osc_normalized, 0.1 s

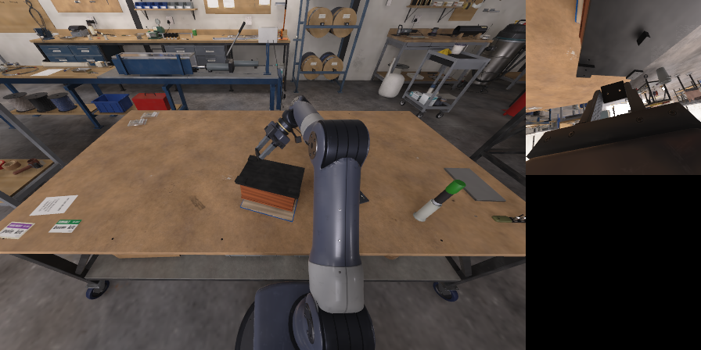R 585 163 257, -25 66 -71, -94 -35 0, 42. Base. Head 0 45. Camera 23 154 698, 70 0 -71, 0 -100 0

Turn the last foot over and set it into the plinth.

[-0.008, -0.017, 0.002, -0.042, -0.014, 0.014, 0.43, 0.000, 0.000, 0.000, 0.000, 0.000]
